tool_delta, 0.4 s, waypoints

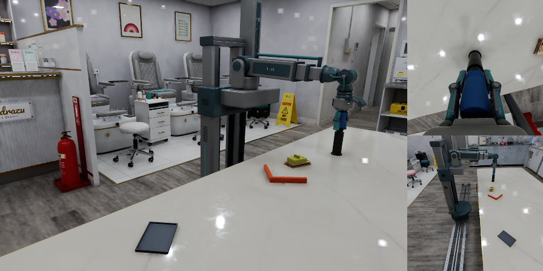R 635 290 1218, 0 100 -1, -91 -1 -41, 36. Base. Camera 425, 0 27 96, 100 0 0

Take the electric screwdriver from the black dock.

R501499471500500500484 B500500500
